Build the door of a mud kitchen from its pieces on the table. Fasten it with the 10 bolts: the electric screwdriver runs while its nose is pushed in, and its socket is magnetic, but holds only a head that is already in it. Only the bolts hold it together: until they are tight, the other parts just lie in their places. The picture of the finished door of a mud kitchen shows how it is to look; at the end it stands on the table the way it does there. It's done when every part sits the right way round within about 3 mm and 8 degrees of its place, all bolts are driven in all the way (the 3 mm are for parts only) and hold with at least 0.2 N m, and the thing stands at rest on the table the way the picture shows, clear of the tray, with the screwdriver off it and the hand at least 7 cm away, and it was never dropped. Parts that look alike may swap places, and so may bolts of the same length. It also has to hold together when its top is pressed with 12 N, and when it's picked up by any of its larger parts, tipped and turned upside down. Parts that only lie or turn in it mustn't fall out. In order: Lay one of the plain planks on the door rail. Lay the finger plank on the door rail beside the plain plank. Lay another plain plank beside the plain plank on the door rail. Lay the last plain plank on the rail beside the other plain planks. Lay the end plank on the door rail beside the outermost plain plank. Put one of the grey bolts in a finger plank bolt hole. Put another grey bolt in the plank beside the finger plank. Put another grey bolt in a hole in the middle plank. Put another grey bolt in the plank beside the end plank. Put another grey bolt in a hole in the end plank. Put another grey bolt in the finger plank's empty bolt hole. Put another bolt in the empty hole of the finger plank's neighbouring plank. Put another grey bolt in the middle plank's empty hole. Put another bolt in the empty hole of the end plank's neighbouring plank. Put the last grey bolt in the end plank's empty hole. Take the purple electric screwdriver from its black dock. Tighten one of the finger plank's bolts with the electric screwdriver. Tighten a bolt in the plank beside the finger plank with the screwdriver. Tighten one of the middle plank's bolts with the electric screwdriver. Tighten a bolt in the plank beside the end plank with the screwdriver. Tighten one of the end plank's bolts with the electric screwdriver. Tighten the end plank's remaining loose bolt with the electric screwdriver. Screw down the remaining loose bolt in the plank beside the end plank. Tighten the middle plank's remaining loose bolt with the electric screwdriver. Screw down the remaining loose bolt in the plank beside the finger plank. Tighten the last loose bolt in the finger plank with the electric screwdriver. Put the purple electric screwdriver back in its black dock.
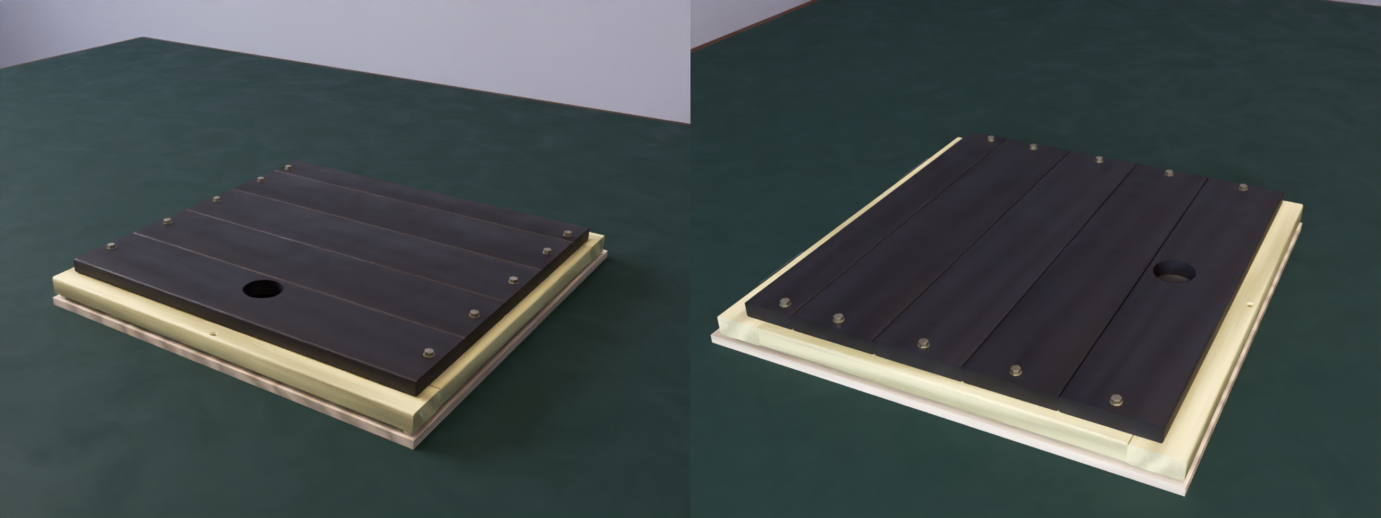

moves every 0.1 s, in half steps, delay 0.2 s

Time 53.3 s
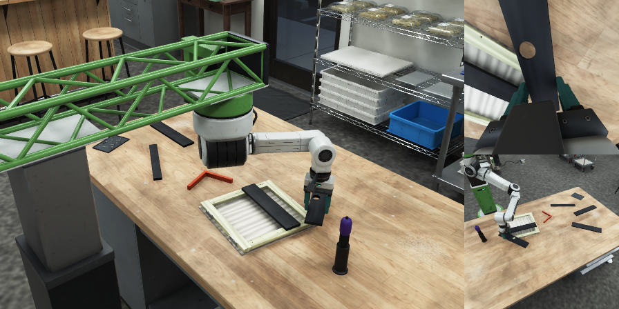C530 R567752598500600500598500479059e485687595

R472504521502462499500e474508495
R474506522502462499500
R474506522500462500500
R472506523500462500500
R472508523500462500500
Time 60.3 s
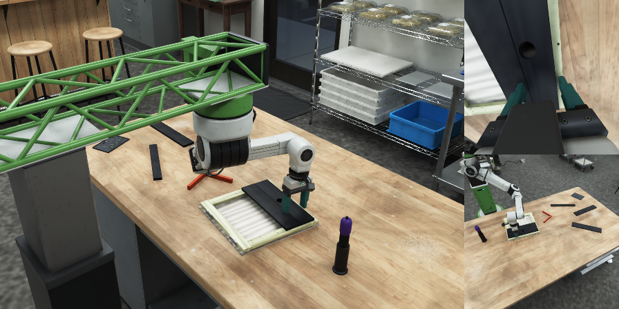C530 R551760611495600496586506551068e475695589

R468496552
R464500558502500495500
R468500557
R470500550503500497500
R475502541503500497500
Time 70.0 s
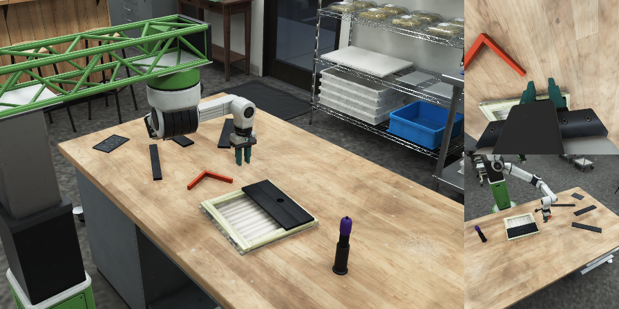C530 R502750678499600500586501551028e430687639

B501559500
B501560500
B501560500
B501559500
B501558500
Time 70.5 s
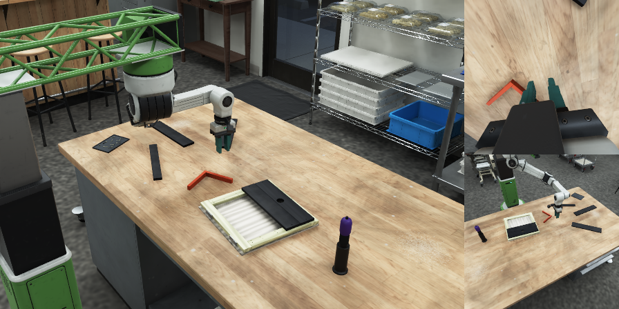C530 R482750703499600500586501551028e410687664

B501558500
B501557500
B501555500
B500553500
B500550500
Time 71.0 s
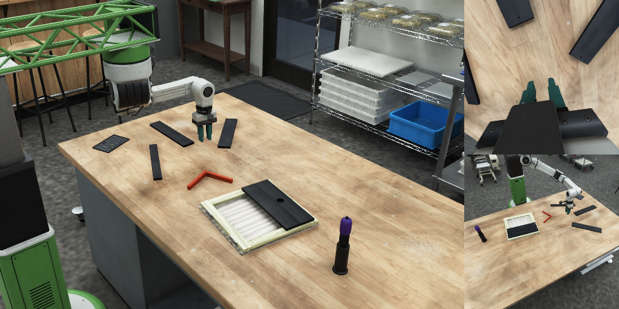C530 R462749728499600500586501551028e390687689

B501548500
B501545501
B501542501
B501539500
B500535500
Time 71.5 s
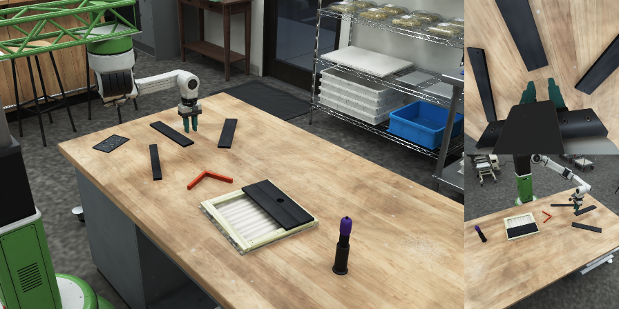C530 R447750747499600499586501552028e376687705

B500531500
B500528500
B501524500
B501519500
B500514500
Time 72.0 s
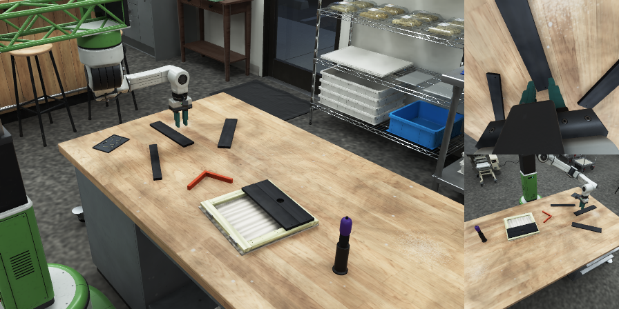C530 R436750760499600499586501552028e365687720

B500510500
B500506500
hold
hold
hold
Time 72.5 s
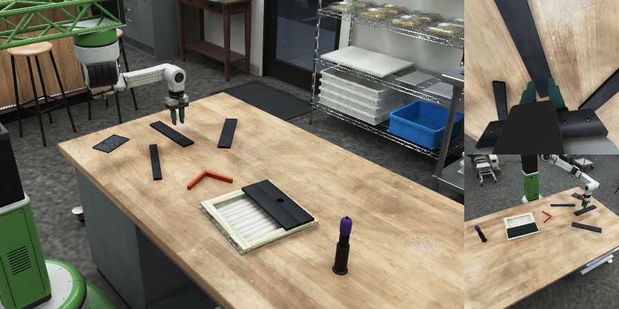C530 R432749765499600500586501552028e360687725

hold
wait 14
R504500499500502500540
R523500498500508500540
R545498496500514500540
R571498491500524500540
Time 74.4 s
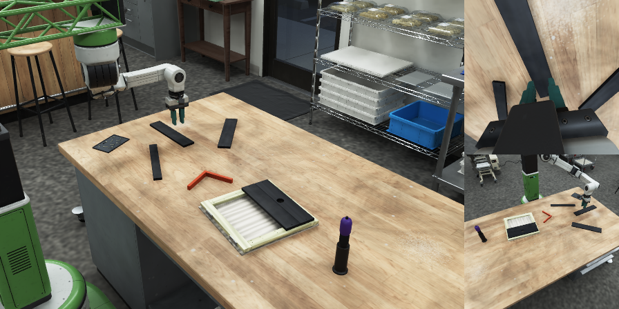C530 R433750765499600500586501550028e362687726

R591498486502532499540
R603502483502534499540
R603506485499534498534e589486516
R604512487499534498500
R601514490502534499500
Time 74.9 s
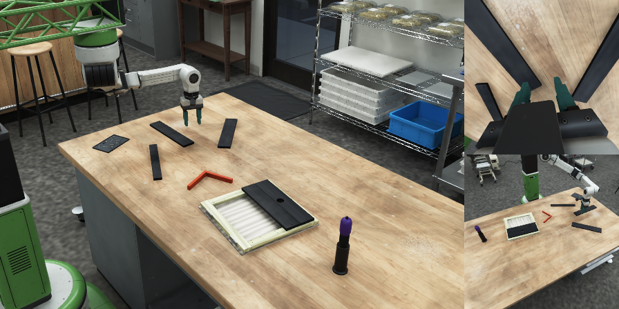C530 R455750762499600500596501527059e381684730

R596516490502534499500
R588516491502530499500
R574514492500524500500
R559510493499520498500
R539508496501514497500
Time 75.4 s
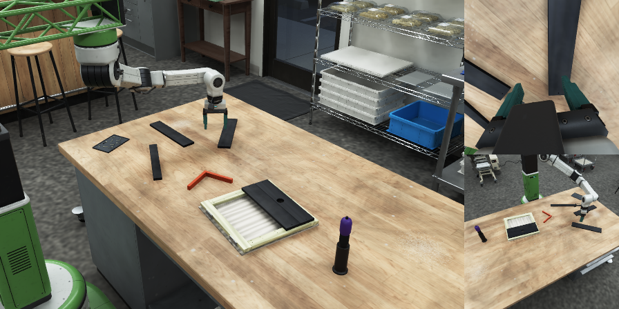C530 R478754759499600500600501500080e402682730

R523506498502508499500
R511504500
hold
hold
R499498498
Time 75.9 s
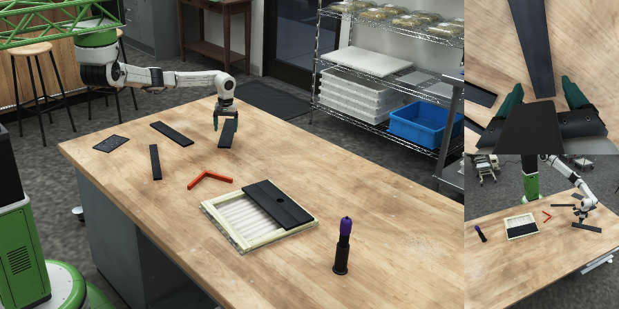C530 R488756758500600500599500489080e413681727

hold
hold
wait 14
R500500500500502500491
R499516503
R498536505
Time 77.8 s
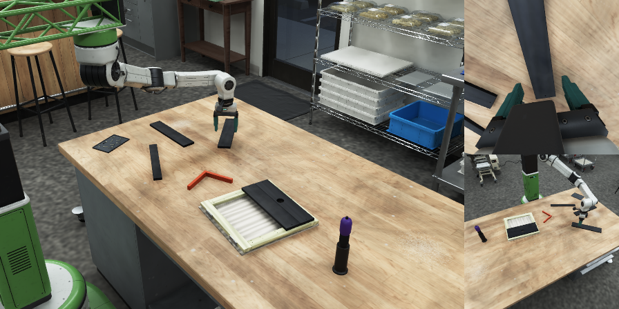C530 R488756758500600500599500489080e413681727

R500544504e513510489
R501540502
R501530502
R500522500
R498512501
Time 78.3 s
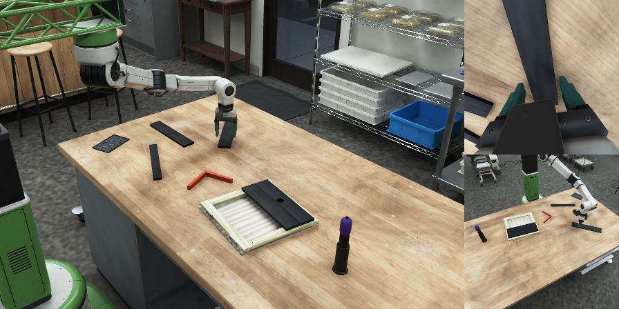C530 R488764759500600500599500488071e416683725

hold
hold
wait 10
R500500500500498500460
R500500500500498500460
R500500500500500500460
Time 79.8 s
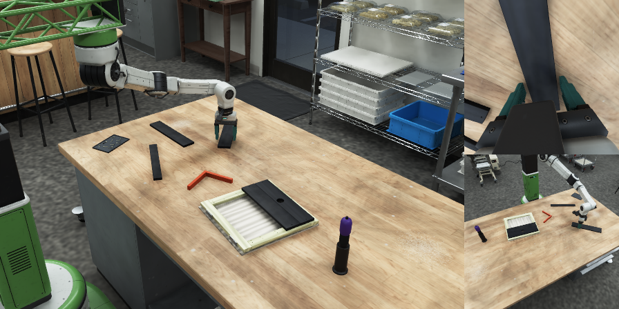C530 R487767759500600500599500488071e417685724

hold
hold
R500498500500500500460
R500498500500500500490
R500498500500500500490
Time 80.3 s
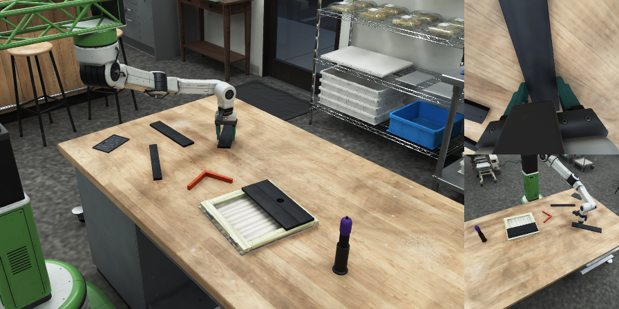C530 R488767759500600500599500489059e417685724

R500498500500500500490
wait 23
R500494500
R500474500
R500452494500504500500
R505442473500516500500
R508450448500528500500e471488515
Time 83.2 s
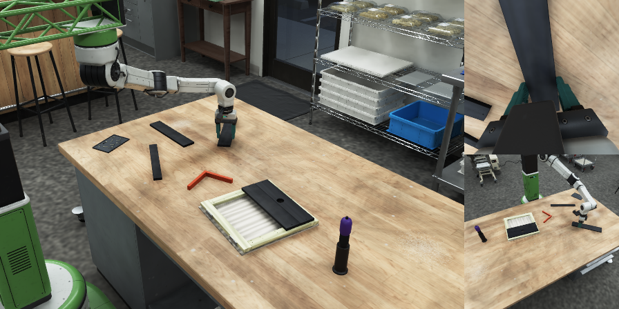C530 R488762759500600500599500488059e415683725

R509466433500534500500
R509480426500536500500
R510488424500538500500
R509488426500538500500
R508488429498538501500e500498500
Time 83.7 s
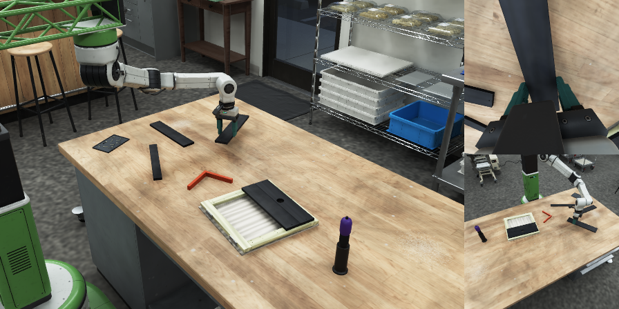C530 R490754742500600500591500459059e409683727

R510490428498540501500
R511490427500540500500
R510494428500538500500
R508494429500538500500
R510496428500538500500e516498496
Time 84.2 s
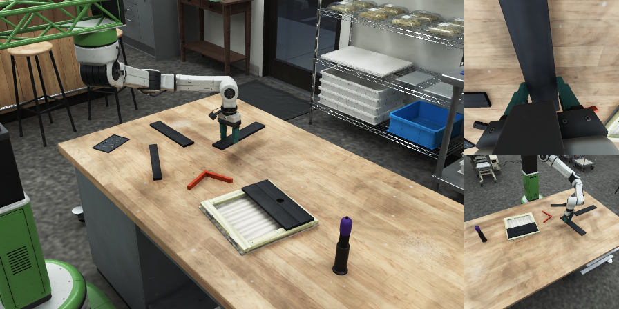C530 R492752725500600500573500432059e410683727

R513496427499538498500
R515498426500538500500
R513498427500538500500
R511496427500538500500
R510496428499538498500e526494490
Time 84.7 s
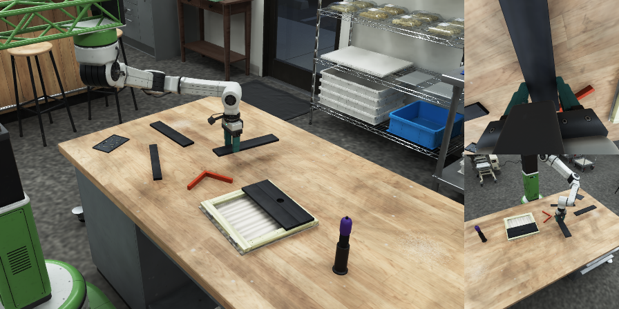C530 R496751704500600500542500409059e416683725

R509496426499538498500
R509496426500538500500
R509500426500538500500
R511500426500538500500
R511500427500536500500
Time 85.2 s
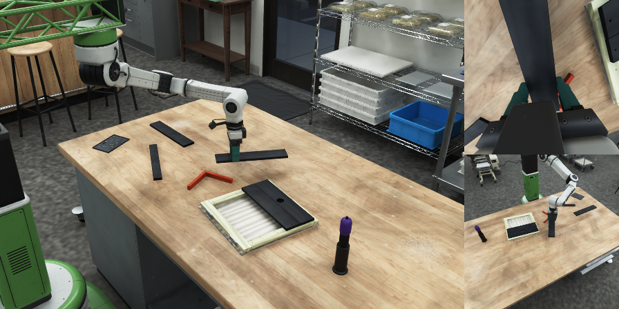C530 R498751686500600500511500401059e423683722

R511500427499538498500e541494478
R510500428499538498500
R510502428500538500500
R511504427500538500500
R510504428499538498500
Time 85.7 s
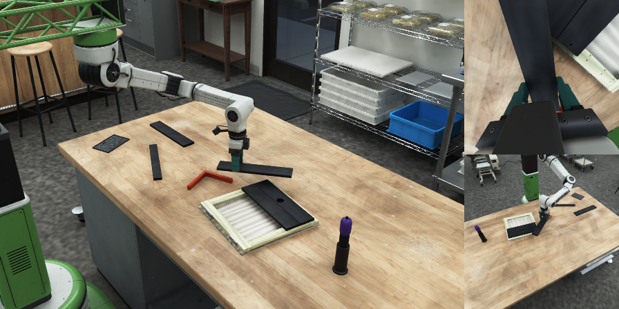C530 R501751665500600500472500404059e436682714

R510504428499538498500
R509506426499538498500e544496462
R509508426500538500500
R511508427500538500500
R511508427499536498500
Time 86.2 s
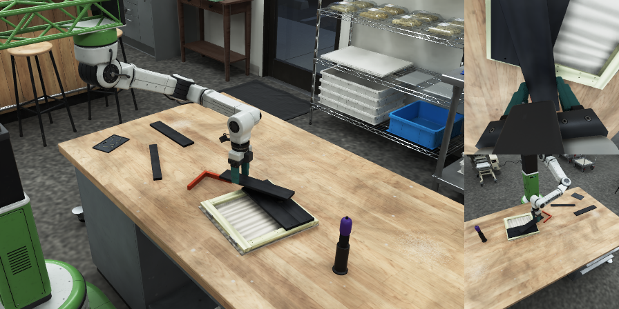C530 R504753648500600500444500417059e444682706

R511508432499536498500
R509508437499534498500
R508506446500528500500
R506504457500520500500e522494468
R504502471498514501500
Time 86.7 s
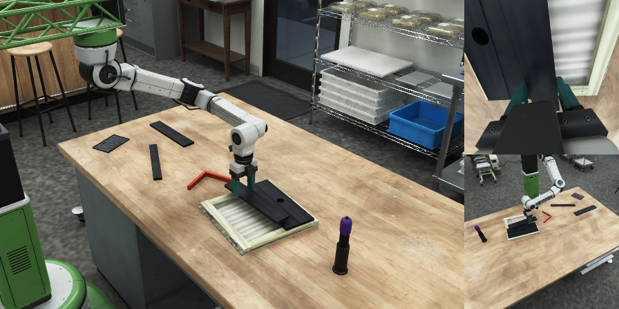C530 R506756629500600500419500442059e456682692

R502500482497510499500
hold
hold
hold
hold
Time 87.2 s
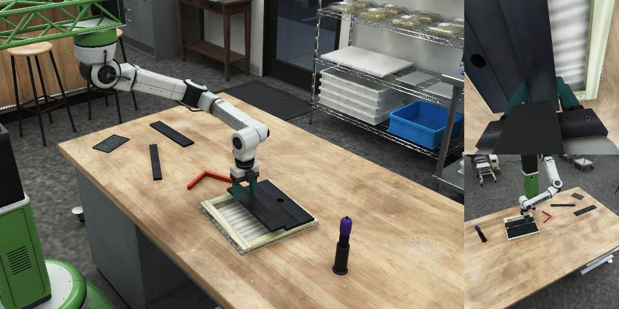C530 R507756624500600500414500448059e458682689

hold
hold
hold
R500498500500500500500
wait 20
R500506500501500497500
R501514502504500494500
R501518504504502494500
R502516506504502494500
R502512506
R503506503
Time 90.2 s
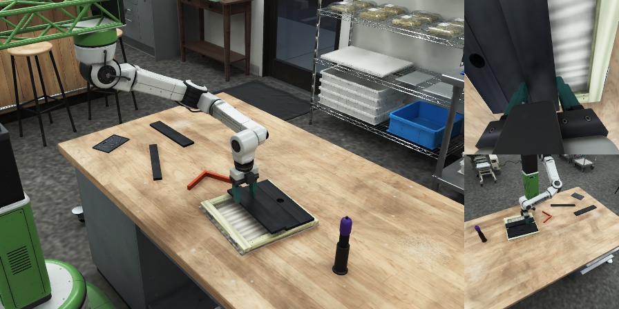C530 R508759625503600503414504449059e458682689

R503502503499500498500
hold
hold
hold
hold
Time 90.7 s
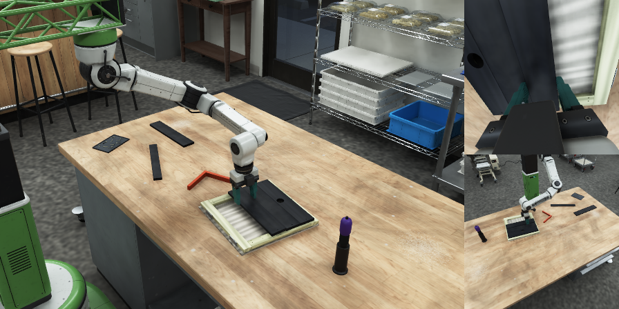C530 R508761626504600503414505449059e457683689

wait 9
R500500500500500500514
R500500500500500500509
hold
hold
hold
hold
hold
R504494494
R509486484498500501460
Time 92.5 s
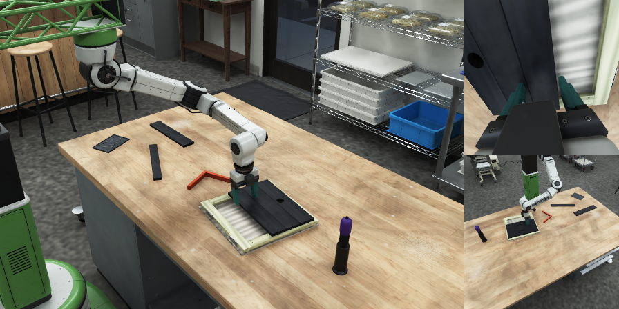C530 R508761626505600503414506449068e457683689

R518486468499500503500
R527494452500500504500
R533498441498500505500e533492434
R535500440498500505500
R534498447
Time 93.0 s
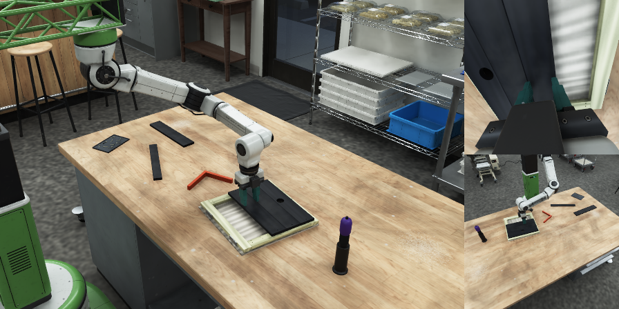C530 R513759618502600502414503449036e461682682

R528500454499500503500
R520502467
R510506481498500501500
R504510492
R501512497
